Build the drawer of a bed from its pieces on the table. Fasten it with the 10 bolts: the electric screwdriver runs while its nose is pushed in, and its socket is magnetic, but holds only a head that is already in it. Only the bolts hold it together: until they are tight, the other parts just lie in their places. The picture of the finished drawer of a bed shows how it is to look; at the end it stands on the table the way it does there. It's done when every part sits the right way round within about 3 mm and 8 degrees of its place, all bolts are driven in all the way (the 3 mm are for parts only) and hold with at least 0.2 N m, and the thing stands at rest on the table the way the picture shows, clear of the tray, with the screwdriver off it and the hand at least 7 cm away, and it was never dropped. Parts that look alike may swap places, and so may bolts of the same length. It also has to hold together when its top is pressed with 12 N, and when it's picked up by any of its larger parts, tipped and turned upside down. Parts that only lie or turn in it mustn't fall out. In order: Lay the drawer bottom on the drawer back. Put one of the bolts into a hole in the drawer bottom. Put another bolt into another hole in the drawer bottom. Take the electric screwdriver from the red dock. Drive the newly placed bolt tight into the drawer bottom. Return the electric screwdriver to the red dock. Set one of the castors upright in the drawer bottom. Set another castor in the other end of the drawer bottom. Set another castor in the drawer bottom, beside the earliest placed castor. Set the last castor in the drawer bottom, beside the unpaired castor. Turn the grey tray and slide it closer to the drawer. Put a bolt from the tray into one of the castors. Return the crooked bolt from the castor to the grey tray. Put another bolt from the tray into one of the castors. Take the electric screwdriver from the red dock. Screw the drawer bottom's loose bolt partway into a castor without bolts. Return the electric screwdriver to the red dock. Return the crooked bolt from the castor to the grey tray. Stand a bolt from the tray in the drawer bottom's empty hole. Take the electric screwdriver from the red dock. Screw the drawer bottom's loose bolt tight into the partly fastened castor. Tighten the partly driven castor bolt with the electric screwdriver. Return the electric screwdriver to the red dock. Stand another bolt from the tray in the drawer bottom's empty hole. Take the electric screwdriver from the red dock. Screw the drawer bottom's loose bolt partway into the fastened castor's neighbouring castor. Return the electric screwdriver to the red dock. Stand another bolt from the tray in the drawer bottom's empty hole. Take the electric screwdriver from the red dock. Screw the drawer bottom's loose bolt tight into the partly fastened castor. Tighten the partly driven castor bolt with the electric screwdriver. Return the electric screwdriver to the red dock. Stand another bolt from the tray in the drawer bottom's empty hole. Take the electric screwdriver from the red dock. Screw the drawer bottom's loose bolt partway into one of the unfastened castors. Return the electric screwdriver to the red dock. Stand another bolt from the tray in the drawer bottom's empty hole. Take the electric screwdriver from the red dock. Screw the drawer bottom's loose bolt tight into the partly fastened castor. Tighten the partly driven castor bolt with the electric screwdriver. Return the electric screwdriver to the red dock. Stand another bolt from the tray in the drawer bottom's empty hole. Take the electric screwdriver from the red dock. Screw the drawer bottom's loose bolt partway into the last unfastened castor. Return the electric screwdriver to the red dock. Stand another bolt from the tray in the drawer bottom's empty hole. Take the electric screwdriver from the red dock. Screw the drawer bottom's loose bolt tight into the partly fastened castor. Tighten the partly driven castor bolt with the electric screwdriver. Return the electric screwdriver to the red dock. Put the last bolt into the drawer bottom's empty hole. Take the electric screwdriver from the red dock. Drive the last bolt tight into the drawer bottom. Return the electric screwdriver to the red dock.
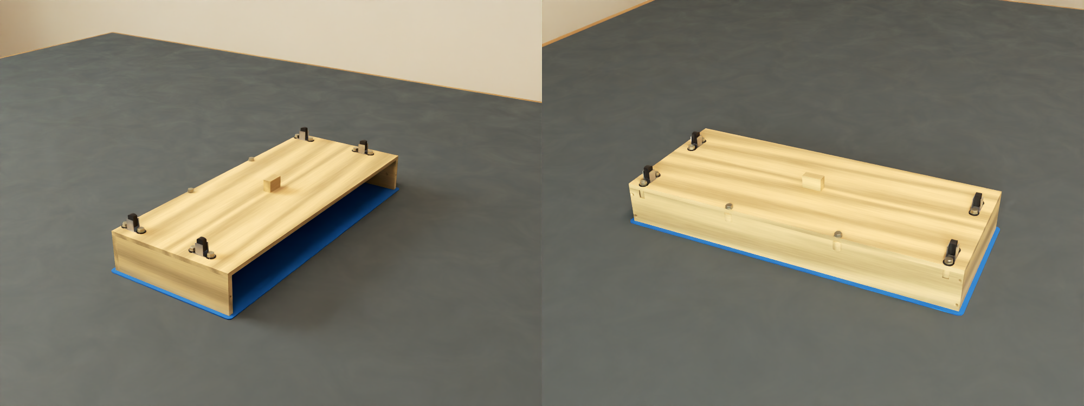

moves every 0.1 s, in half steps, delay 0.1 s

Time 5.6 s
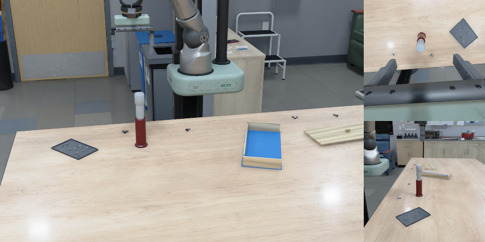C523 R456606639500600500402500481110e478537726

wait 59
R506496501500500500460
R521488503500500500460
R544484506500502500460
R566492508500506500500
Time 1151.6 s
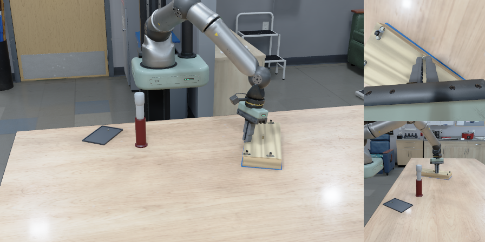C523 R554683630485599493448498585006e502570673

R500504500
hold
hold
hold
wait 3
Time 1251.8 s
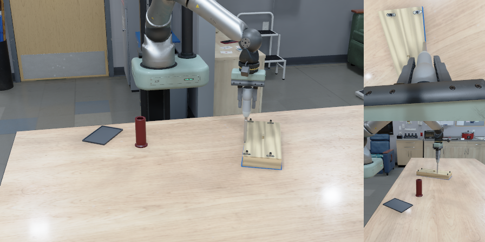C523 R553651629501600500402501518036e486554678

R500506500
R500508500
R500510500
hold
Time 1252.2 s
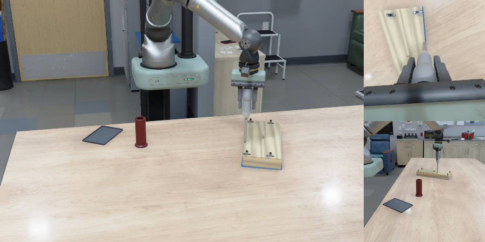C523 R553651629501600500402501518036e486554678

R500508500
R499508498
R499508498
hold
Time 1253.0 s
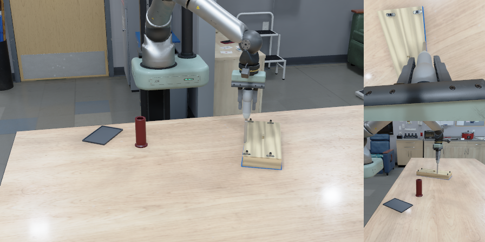C523 R553652629500600499402500518036e487554678

hold
hold
R500506500501500502500
hold
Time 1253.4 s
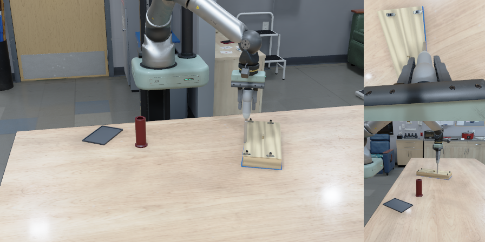C523 R553652629501600499402501518036e486554678

hold
hold
R498508501
hold
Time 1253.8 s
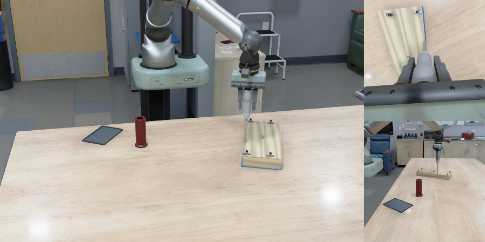C523 R553652629500600500402501518036e487555677

hold
R499506498
hold
hold
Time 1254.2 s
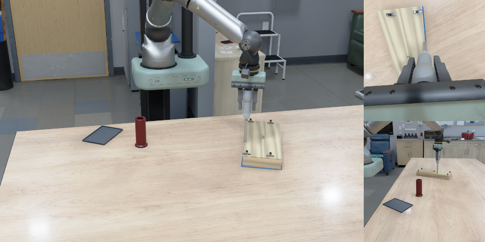C523 R553652629500600500402500518036e487555677

R498508501
hold
hold
hold
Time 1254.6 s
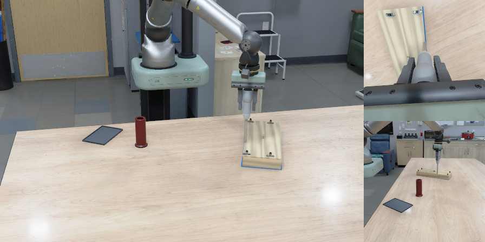C523 R553652629501600500402501518036e487555677

hold
hold
R498508501
hold
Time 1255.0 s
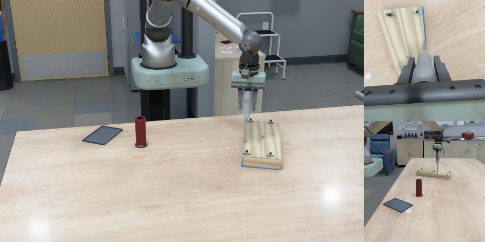C523 R553652629501600500402501518036e487555677

hold
hold
hold
hold
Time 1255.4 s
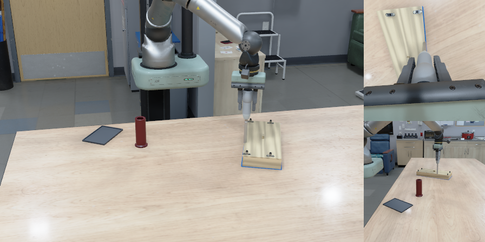C523 R553653629501600499402501518036e487555677

hold
R499508498
hold
hold
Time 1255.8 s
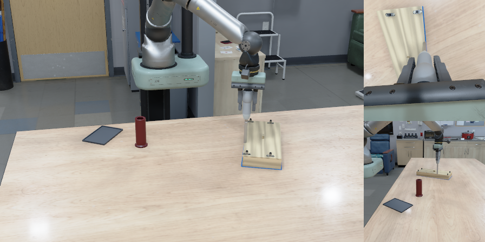C523 R553653629500600500402500518036e487555677

hold
R498506501
hold
hold
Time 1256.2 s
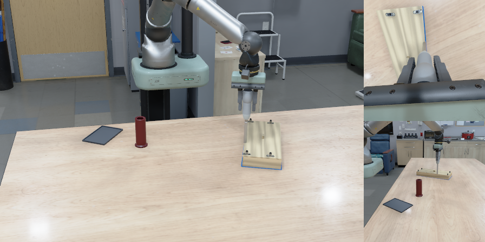C523 R553653629501600500402501518036e487555677

hold
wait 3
R498504501
R498500501
R498498501
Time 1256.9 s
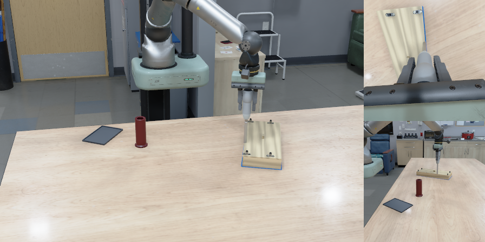C523 R553652629500600499402501518036e487555677

hold
hold
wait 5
R486500501498500488500e465492498
R468502505497500474500
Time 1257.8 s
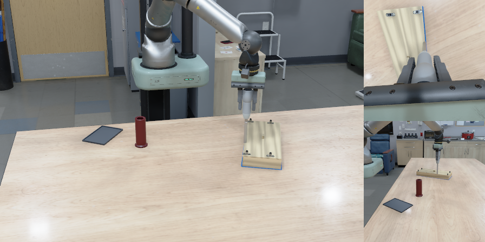C523 R553652629501600499402502518036e483553678

R458506506495500465500
R460508507493500467500
R460510507493500469500
R460512505493500469500
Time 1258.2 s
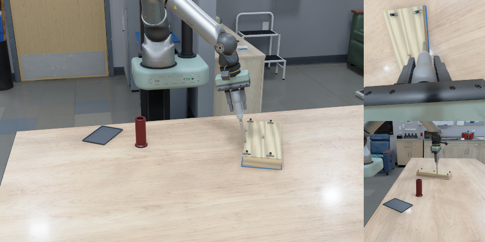C523 R544653631529596495406530517036e462550680

R467510504495500478500
R477504501498500491500
R490498500500500503500
R501492502500500510500
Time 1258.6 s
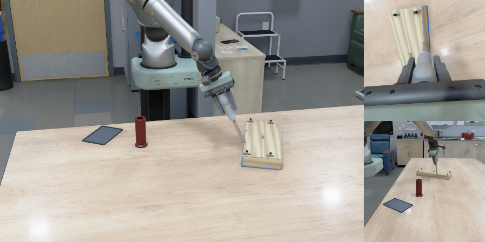C523 R538655631543590492411543516036e452552680

R508486501503500513500
R514480499503500513500
R516478497503500516500
R519476498502500519500e545490502
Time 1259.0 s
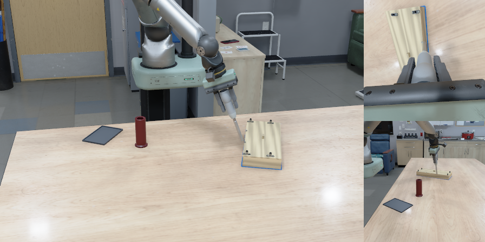C523 R540652631534594494407534517036e460548681

R520476496502500519500
R517480496503500516500
R514484499503500513500
R510488497502500509500
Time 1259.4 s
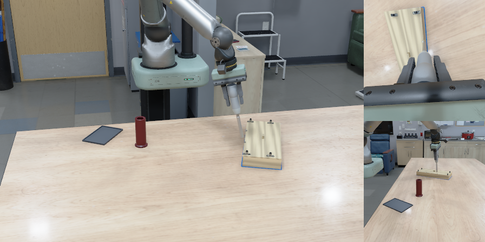C523 R544647631521598496404521517036e469547681

R506492498501500504500
R502498499500500503500
hold
hold
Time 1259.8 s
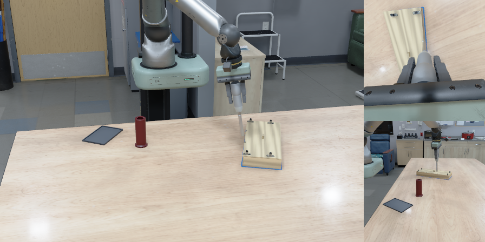C523 R545646630517598497403517517036e471547681

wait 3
R498496501
R491484502500502500500
R481470505500504500500
R464464509501512502500
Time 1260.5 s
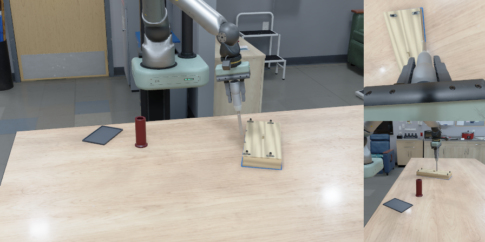C523 R543643631517598496403517519036e469545683

R448468512501522502500
R440474516501528502500
R442478517503532503500e478464539
R444482517502534506500
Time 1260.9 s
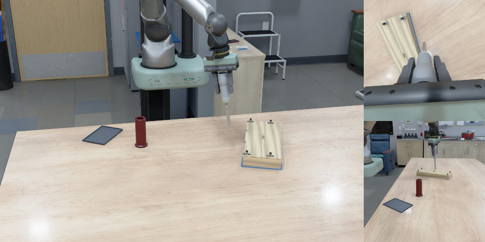C523 R531637634514599494409516538036e464537692

R443484516502534506500
R442484514503534503500
R441486513503534503500
R439490511503534503500
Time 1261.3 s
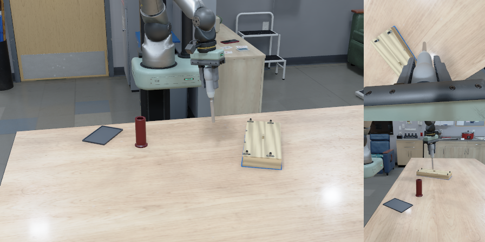C523 R518634637509599492422512561036e462530701

R442492511503532503500e487482531
R439492511503532503500
R438490512503534503500
R438490512504534502500
